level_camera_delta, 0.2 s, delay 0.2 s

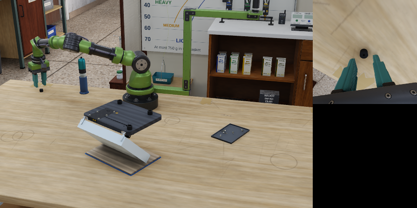R -606 796 2098, -8 99 9, -76 0 -65, 34. Camera 840, 0 40 92, 100 1 0

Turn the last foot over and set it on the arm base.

R509525490500500500500
